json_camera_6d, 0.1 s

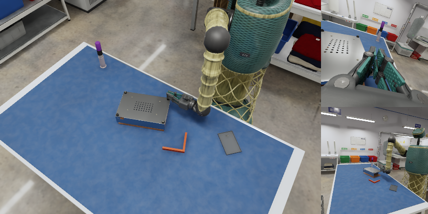R 58 -73 1581, -82 -37 43, 56 -67 49, 6. Base. Camera 2132, -1 -59 -81
{"arm": {"position": [0.058, -0.073, 1.581], "rotation": [-0.103, -0.646, -0.756, 0.556, -0.668, 0.495], "gripper": 0.006}, "base": [0.000, 0.000, 0.000]}

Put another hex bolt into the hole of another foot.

{"arm": {"position": [0.058, -0.071, 1.584], "rotation": [-0.102, -0.646, -0.757, 0.556, -0.668, 0.495], "gripper": 0.000}, "base": [0.000, 0.000, 0.000]}
